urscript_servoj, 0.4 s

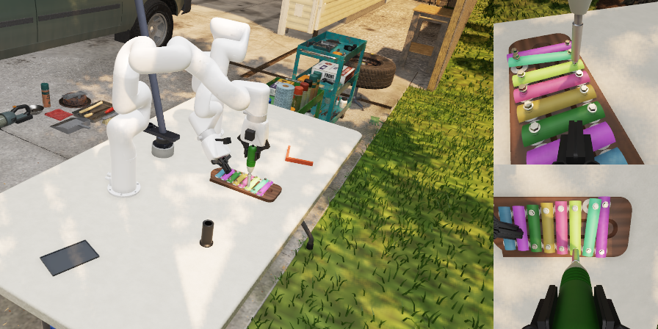R joints 5 5 30 119 1 55 -58, 459 -52 189, 0 6 -100, 100 4 1, 36. L joints 40 11 24 152 -122 48 159, 331 -3 49, 78 -26 -56, -31 -95 1, 0. Camera 1058 -1475 1010, -35 80 -49, 88 46 12
servoj([0.0834, 0.0835, 0.5174, 2.0785, 0.0092, 0.9606, -1.0153]) # right
rq_move(153) # right
servoj([0.7033, 0.1911, 0.4166, 2.6481, -2.1247, 0.8329, 2.7700]) # left
rq_move(255) # left

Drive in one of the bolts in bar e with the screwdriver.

servoj([0.0796, 0.0752, 0.5150, 2.0875, 0.0151, 0.9580, -1.0251]) # right
rq_move(182) # right
servoj([0.7013, 0.2013, 0.4135, 2.6491, -2.1274, 0.8308, 2.7696]) # left
rq_move(253) # left
